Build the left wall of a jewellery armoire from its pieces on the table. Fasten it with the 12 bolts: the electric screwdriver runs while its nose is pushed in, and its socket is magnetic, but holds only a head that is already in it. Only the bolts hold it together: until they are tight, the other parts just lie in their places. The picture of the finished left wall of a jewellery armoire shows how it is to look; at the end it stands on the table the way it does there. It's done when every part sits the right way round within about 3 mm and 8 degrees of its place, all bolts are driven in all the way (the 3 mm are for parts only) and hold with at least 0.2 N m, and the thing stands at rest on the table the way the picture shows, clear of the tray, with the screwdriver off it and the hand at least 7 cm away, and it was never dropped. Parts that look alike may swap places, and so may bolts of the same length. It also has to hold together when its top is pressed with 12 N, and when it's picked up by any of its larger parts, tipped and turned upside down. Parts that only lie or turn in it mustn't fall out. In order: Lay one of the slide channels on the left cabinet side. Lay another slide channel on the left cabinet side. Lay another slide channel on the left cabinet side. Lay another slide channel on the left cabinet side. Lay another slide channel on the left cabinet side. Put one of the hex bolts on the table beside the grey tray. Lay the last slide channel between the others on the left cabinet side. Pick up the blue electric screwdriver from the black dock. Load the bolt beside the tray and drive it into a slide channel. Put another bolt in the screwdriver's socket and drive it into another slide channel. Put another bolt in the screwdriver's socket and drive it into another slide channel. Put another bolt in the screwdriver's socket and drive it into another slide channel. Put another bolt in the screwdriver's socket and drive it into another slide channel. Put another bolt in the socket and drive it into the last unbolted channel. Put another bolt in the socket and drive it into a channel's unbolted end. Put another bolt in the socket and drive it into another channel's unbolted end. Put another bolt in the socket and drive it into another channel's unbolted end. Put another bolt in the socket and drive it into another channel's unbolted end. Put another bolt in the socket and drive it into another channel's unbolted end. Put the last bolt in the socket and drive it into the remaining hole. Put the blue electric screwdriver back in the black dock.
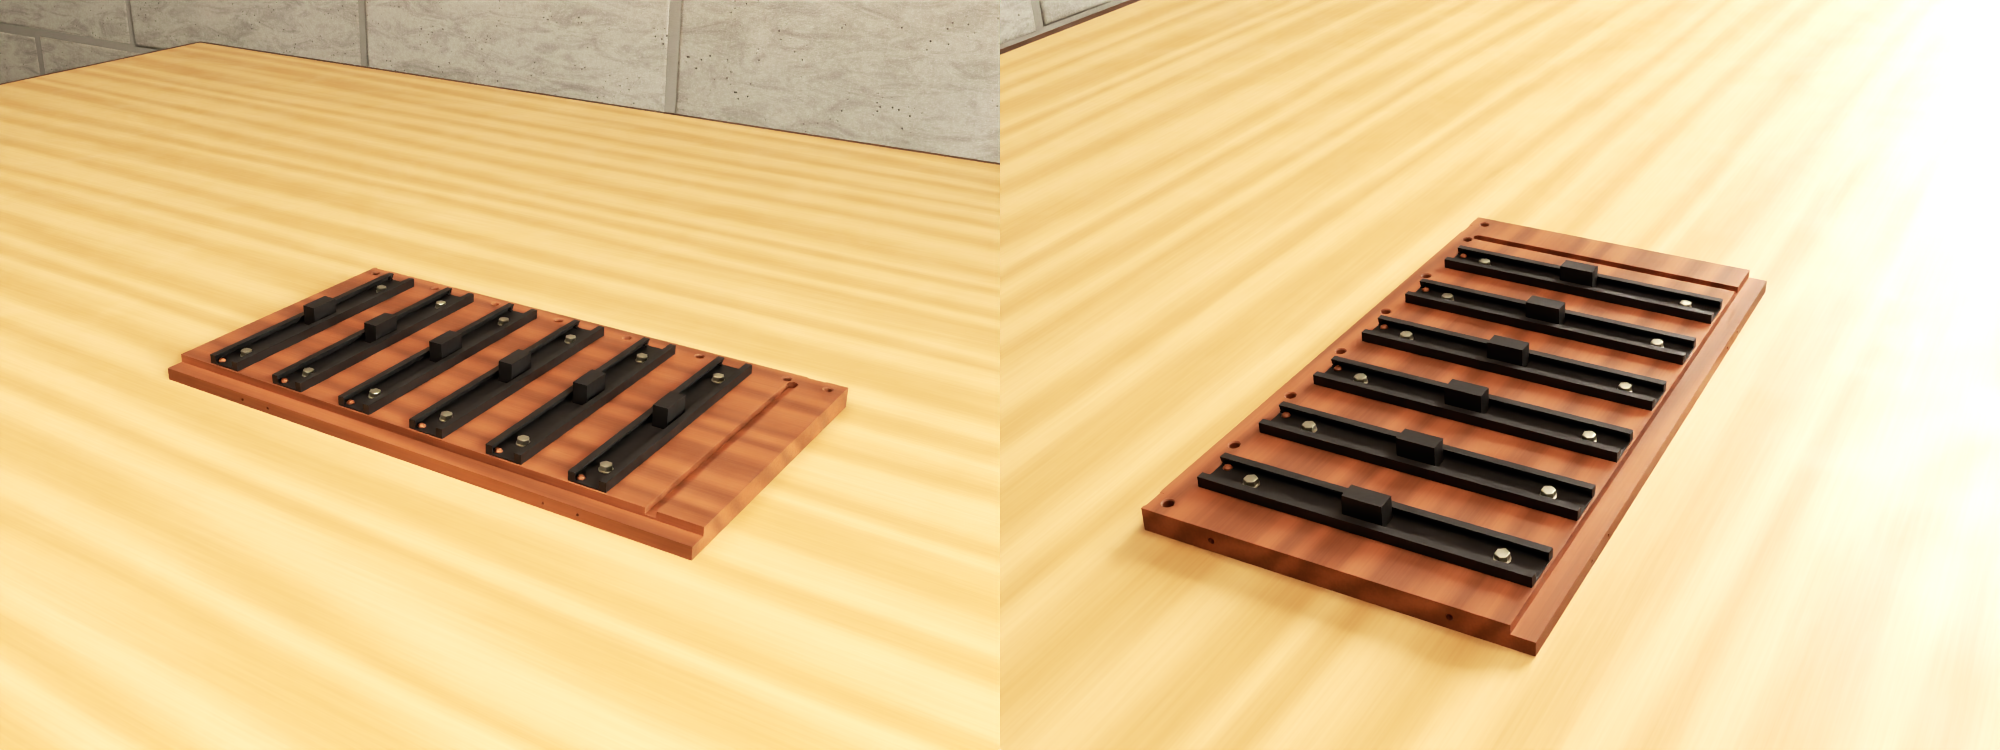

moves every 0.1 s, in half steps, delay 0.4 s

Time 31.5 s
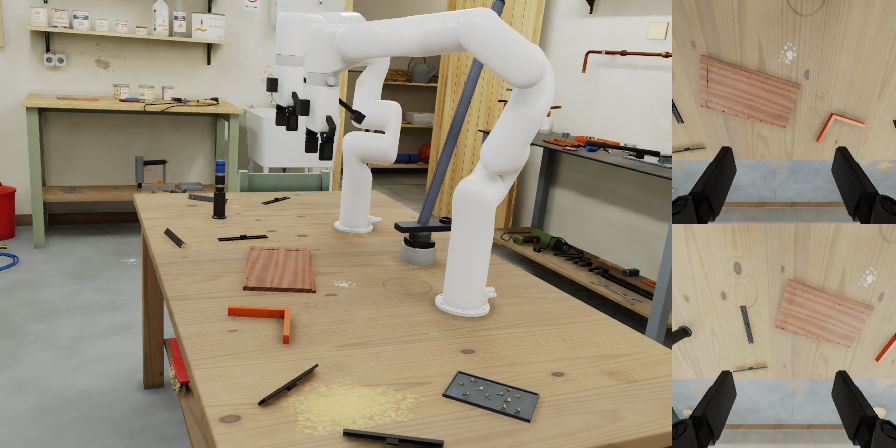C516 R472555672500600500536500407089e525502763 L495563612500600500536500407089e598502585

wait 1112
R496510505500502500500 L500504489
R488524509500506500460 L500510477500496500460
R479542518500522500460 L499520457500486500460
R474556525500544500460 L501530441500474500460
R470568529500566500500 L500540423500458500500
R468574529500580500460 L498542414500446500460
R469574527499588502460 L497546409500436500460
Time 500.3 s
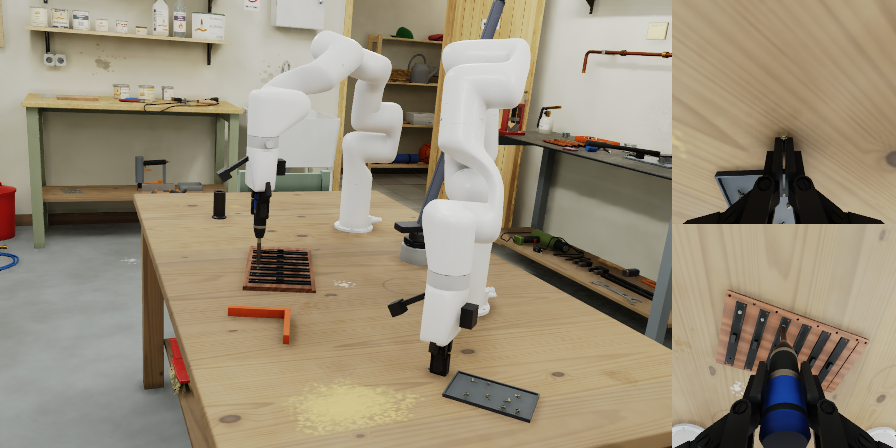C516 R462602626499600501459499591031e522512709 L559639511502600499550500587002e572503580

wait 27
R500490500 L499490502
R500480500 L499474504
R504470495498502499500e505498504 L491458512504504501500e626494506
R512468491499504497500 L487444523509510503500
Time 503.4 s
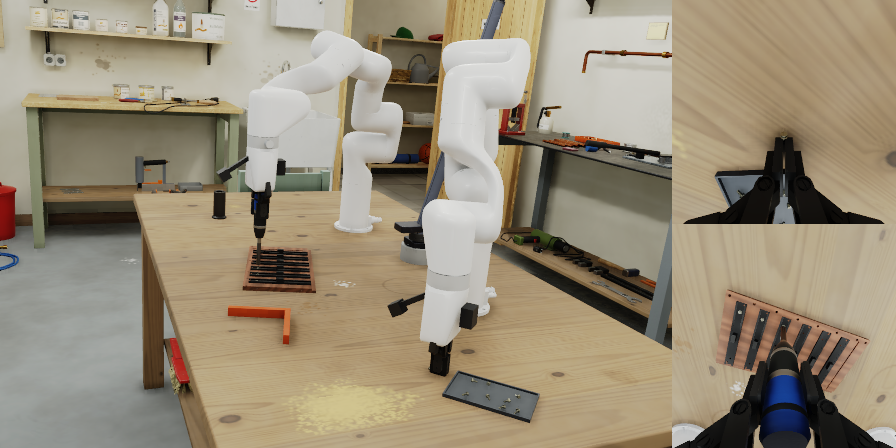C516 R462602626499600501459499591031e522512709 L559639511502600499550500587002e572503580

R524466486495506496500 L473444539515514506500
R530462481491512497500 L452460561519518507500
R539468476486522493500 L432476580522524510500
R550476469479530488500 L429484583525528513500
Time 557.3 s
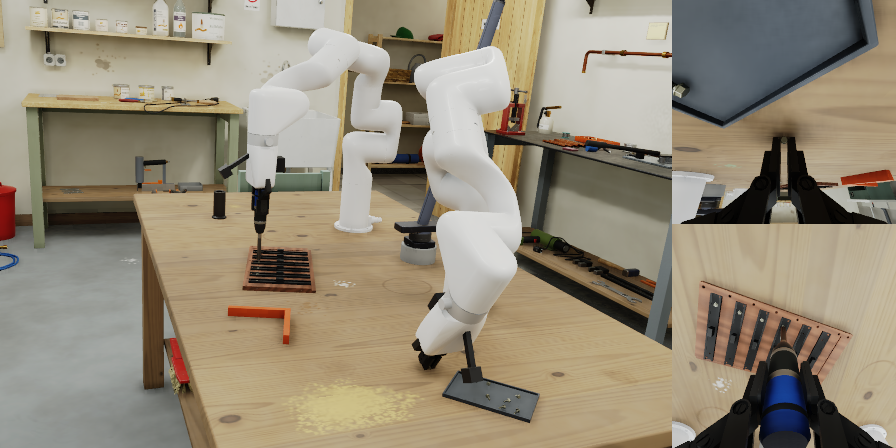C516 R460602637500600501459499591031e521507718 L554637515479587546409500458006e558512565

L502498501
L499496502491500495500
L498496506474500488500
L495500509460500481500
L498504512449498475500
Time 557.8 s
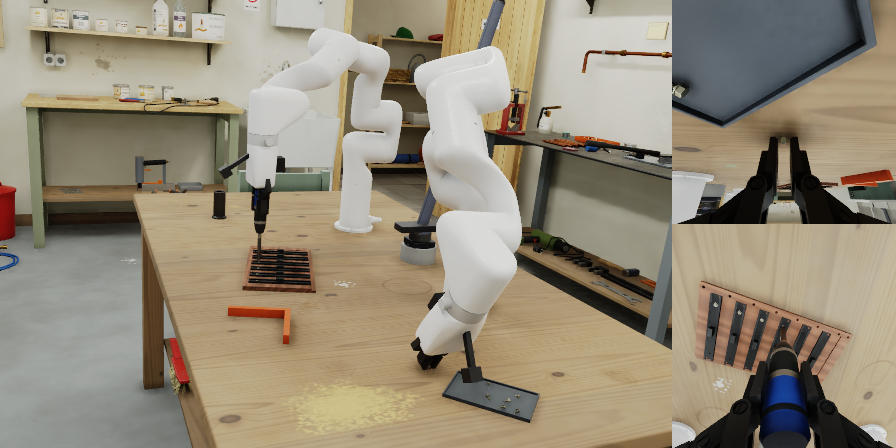C516 R460602637500600501459499591031e521507718 L554637515479587546409500458011e558512565

L494506511451500476500
L493506508462500482500
L491502507476502491500
hold
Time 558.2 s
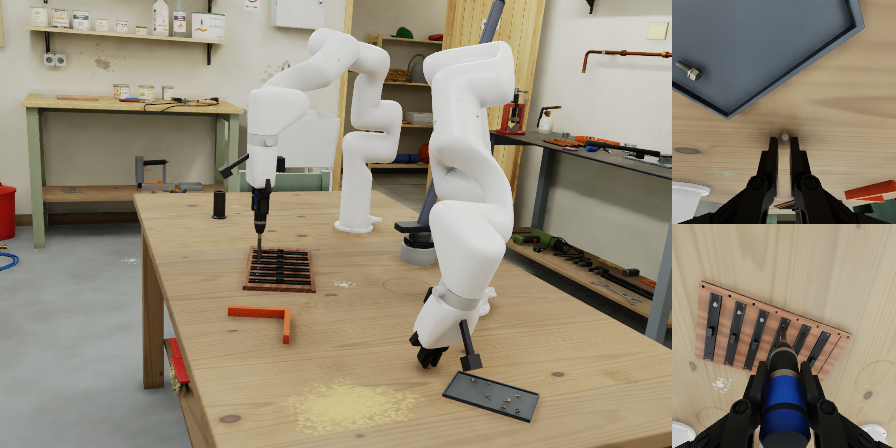C516 R461602637500600501459499591031e521507718 L554637516484592535409500458011e564507574

hold
hold
hold
hold
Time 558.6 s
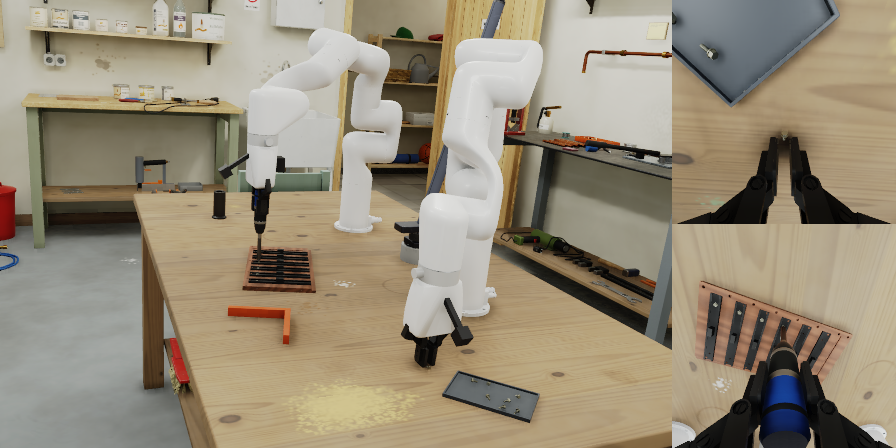C516 R460602637500600501459499591031e521507718 L553638518498600504409500458011e580502581

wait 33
L500502500
L500506500
L500506500
L502506501
hold
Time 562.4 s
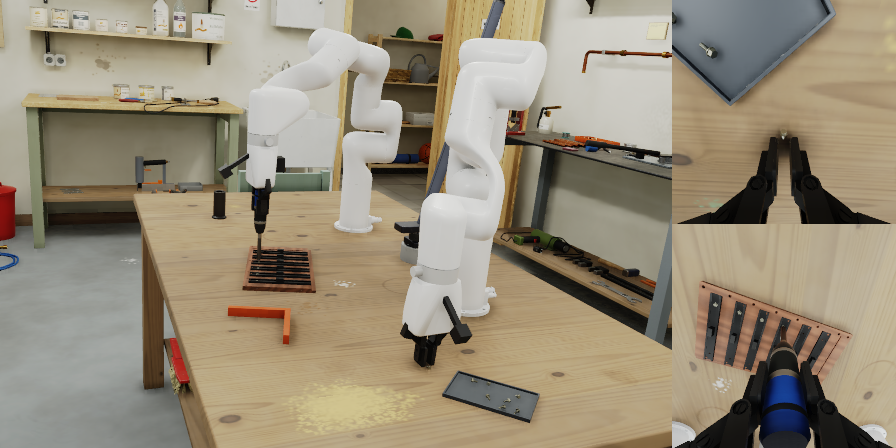C516 R460602637500600501459499591031e521507718 L553638518498600503409500458011e581502581

hold
hold
hold
hold
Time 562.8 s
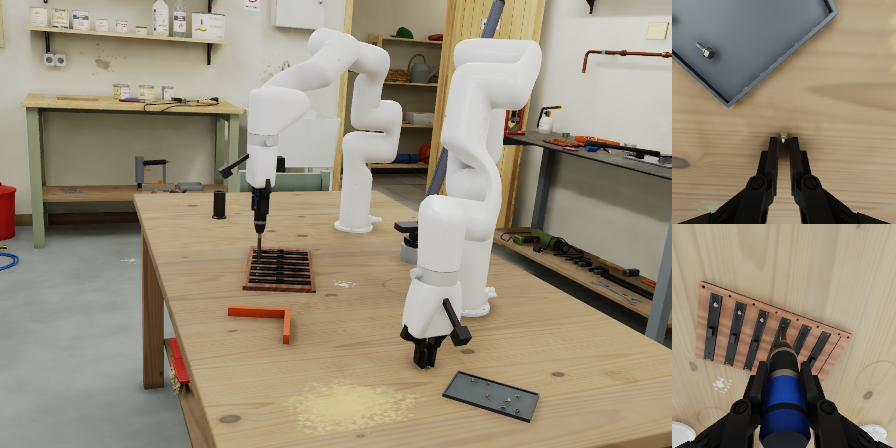C516 R460602637500600501459499591031e521507718 L553639518498600503409500458011e578502581

L502504501500500500500
hold
hold
hold
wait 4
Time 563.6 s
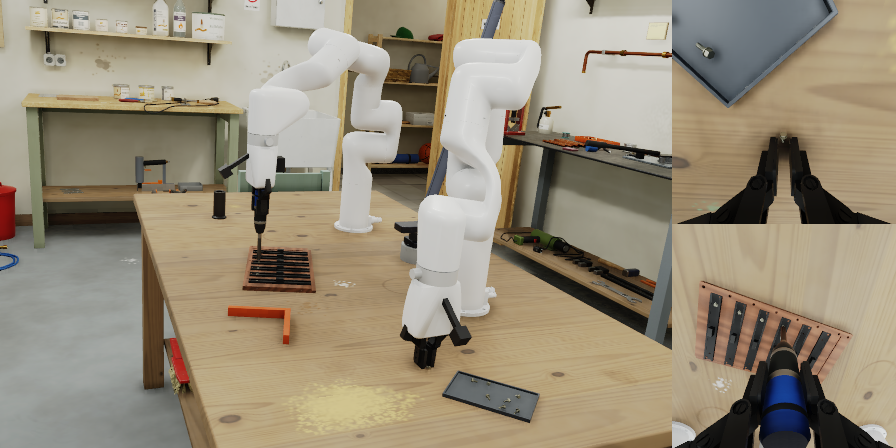C516 R460602637500600501459499591031e521507718 L553639518499600503409500458011e578502581

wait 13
L502504501500500500494
L502504501500500500494
L502504501500500500494
hold
hold
hold
hold
hold
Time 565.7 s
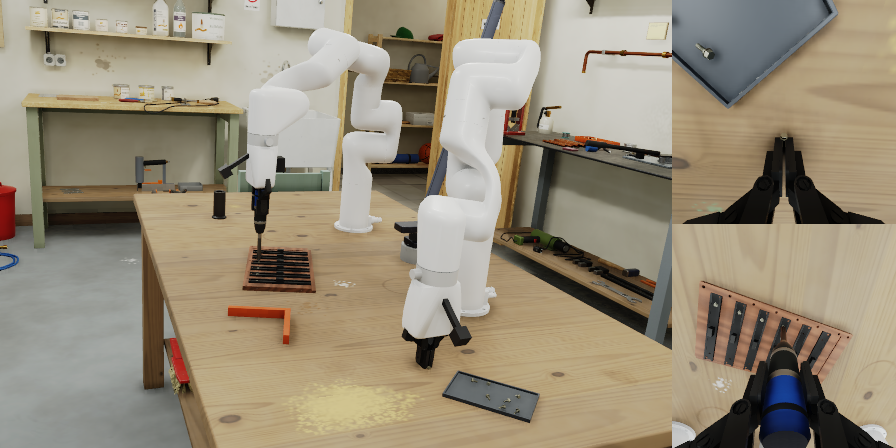C516 R460602637500600501459499591031e521507718 L553639518499600503409500458002e578502581

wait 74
R500494500 L501496503
R502486501 L501482503
R503478497 L496462505503510503500
R505474493498502499500 L488446510507534505500
R510472491 L479442522508556507500e605510515
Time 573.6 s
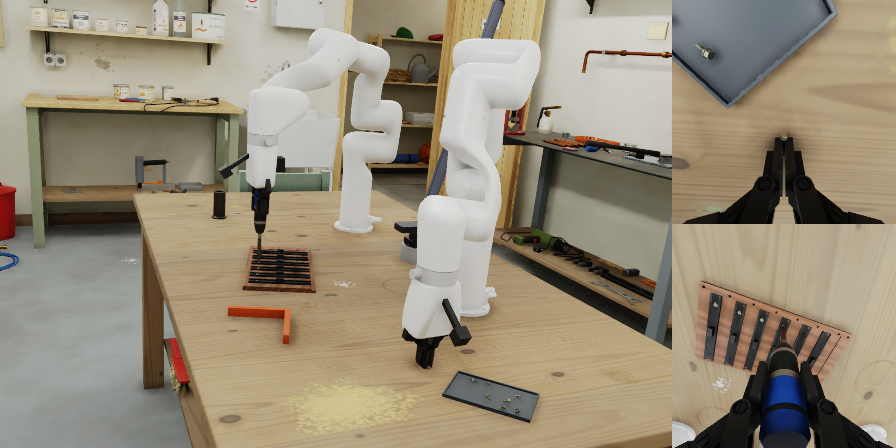C516 R460602637500600501459499591031e521507718 L553639518499600503409500458002e578502581

R516470487496504499500 L467452539509572510500
R522472480494506498500 L462472552512580513500
R529472474491514495500 L456484556511586517500e549516484
R536474466488518493500 L459492553510584519500
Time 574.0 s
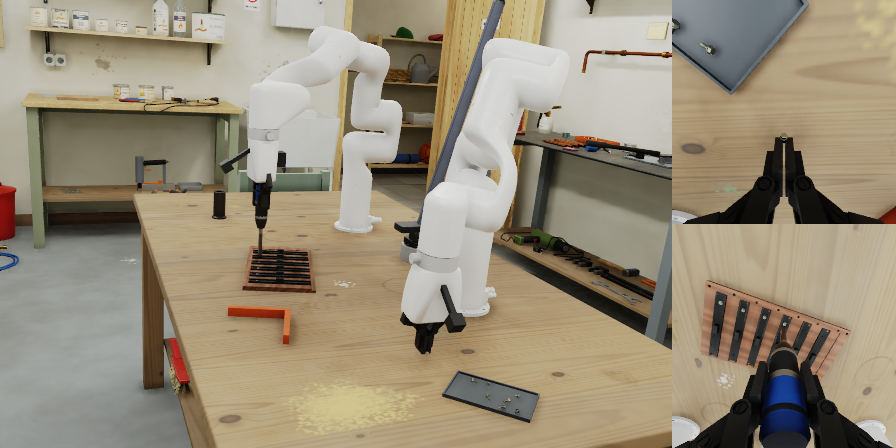C516 R461598636500600501460499592031e521507719 L551630520497600506404499473002e593502583

R538480465484522490500 L461494549510582521500
R542484462481526489500 L461494548509582522500e537522463
R542482460480530486500 L464494544507582526500
R543478458478530484500 L465494543507580528500
